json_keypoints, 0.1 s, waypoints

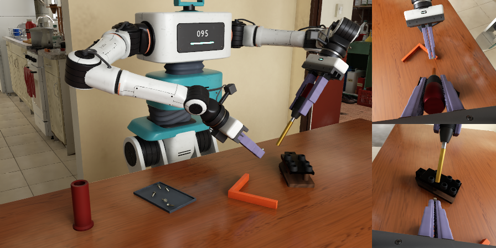R 482 -49 92, 17 73 -66, 97 -23 0, 3. L 514 76 208, -14 -51 -85, -97 26 0, 32. Base. Camera 1189 -802 480, -78 55 -29, 58 82 0
{"right": {"points": [461.0, -137.3, 171.2, 470.6, -46.9, 92.0, 492.7, -52.1, 92.0]}, "left": {"points": [530.8, 137.7, 310.0, 489.3, 82.7, 208.4, 539.5, 69.1, 208.5]}, "base": [0.0, 0.0, 0.000]}

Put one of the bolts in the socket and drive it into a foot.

{"right": {"points": [466.1, -109.4, 165.3, 478.1, -18.9, 86.7, 497.5, -23.6, 86.8]}, "left": {"points": [530.8, 137.7, 310.7, 494.2, 81.7, 208.9, 534.7, 70.7, 209.0]}, "base": [0.0, 0.0, -0.001]}
